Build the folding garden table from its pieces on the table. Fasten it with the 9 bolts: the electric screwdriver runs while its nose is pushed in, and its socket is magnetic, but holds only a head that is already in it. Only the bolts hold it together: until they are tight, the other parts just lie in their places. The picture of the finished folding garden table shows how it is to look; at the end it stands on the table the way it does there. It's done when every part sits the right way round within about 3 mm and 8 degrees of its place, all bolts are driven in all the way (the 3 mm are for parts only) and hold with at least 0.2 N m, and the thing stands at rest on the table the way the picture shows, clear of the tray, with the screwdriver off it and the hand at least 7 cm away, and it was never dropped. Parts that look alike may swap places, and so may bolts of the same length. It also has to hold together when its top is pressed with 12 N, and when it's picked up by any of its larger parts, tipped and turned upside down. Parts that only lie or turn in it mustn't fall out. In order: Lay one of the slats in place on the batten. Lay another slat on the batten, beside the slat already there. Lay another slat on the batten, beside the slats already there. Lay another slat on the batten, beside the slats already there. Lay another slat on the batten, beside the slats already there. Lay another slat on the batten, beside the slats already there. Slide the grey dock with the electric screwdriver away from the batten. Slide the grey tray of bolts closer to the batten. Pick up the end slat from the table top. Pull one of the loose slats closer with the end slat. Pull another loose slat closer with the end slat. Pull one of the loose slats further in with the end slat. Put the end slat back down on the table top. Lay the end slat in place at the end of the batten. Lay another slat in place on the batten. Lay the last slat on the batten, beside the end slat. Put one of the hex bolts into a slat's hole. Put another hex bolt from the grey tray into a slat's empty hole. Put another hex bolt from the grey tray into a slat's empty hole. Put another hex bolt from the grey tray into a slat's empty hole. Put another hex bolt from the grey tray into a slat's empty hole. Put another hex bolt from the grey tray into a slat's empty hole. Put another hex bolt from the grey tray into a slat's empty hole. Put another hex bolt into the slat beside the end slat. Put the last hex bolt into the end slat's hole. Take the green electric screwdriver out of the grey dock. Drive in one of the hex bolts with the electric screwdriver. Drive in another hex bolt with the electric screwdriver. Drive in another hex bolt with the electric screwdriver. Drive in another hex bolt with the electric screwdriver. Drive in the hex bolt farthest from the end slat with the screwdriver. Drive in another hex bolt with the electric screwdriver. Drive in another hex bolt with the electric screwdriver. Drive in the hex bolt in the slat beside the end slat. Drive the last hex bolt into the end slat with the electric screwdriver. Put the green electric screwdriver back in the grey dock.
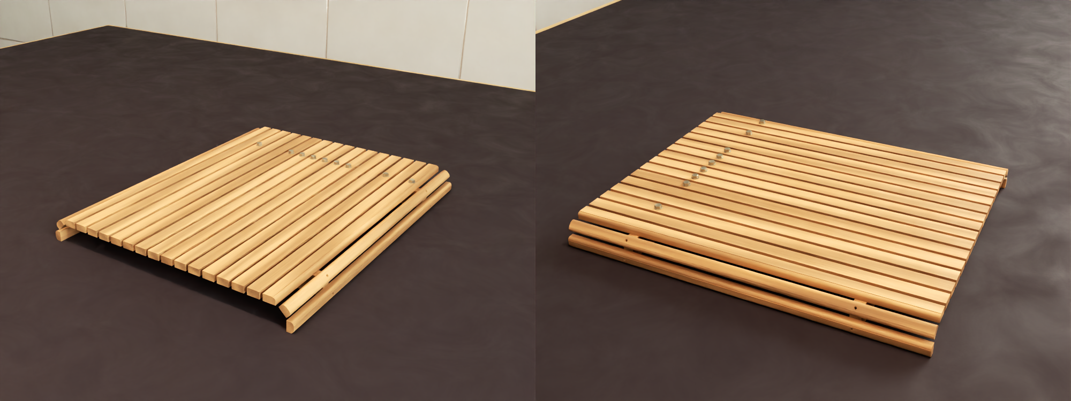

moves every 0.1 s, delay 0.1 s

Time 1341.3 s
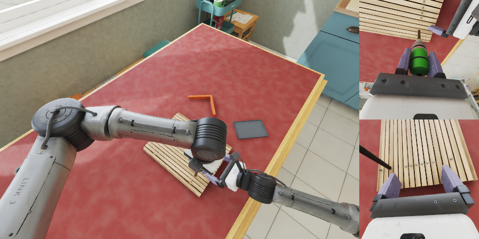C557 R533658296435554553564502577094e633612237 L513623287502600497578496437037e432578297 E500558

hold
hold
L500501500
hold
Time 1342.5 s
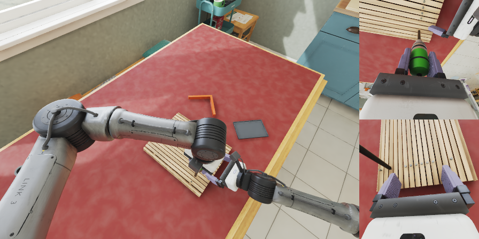C557 R533658296435554553564502577094e633612237 L513624288502600497578496437037e432579297 E500558

hold
hold
hold
hold
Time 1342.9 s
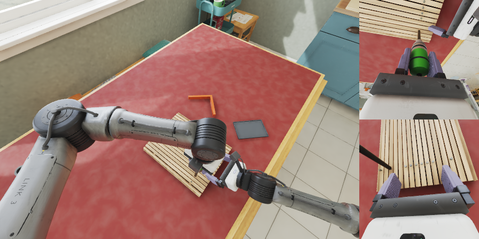C557 R533658296435554553564502577094e633612237 L513624288502600497578496437037e432579297 E500558

hold
hold
hold
hold
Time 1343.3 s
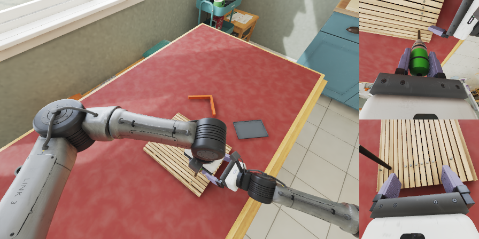C557 R533658296435554553564502577094e633612237 L513624288502600497578496437037e432579297 E500558

hold
hold
hold
hold
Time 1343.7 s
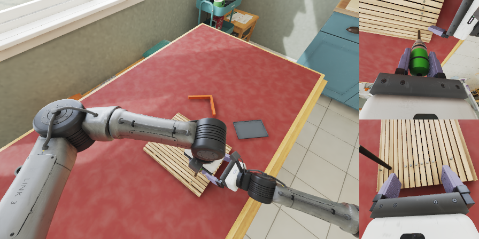C557 R533658296435554553564502577094e633612237 L513624288502600497578496437037e432579297 E500558

L500503499
L500504499
hold
L499504500
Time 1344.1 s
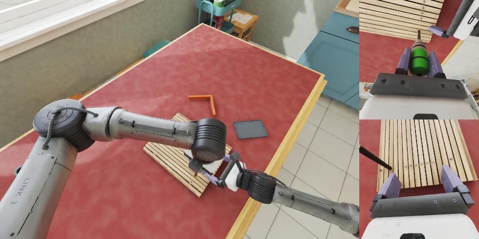C557 R533658296435554553564502577094e633612237 L513624287502600497578496437037e432579297 E500558

L499504500
hold
L500504499
hold
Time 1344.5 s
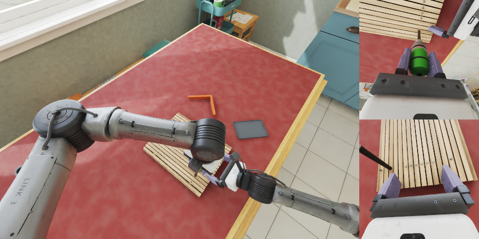C557 R533658296435554553564502577094e633612237 L513624288503600497578496437037e432579297 E500558

hold
hold
hold
L500504500
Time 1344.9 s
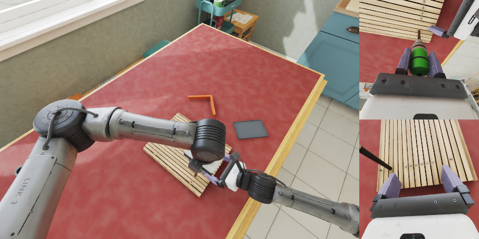C557 R533658296435554553564502577094e633612237 L513624287502600497578496437037e432579297 E500558

hold
hold
L500504499
hold
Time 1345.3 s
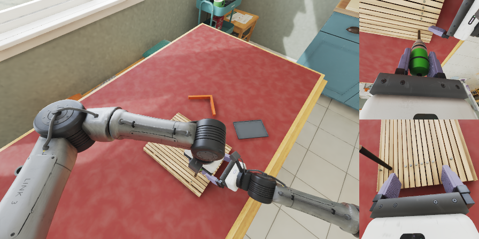C557 R533658296435554553564502577094e633612237 L513625288502600497578496437037e432580297 E500558

hold
hold
L500504500
hold
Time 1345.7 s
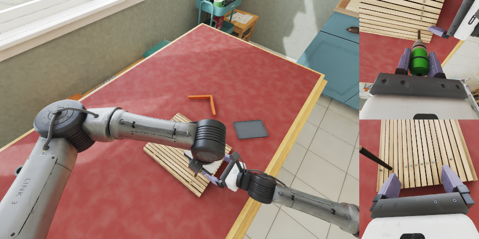C557 R533658296435554553564502577094e633612237 L513625287502600497578496437037e432580297 E500558

hold
hold
hold
L499504499
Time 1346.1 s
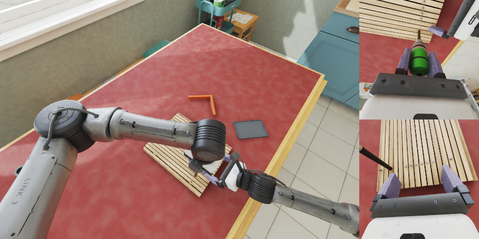C557 R533658296435554553564502577094e633612237 L513625287502600497578496438037e432580297 E500558

hold
L500504500
L500504500
hold
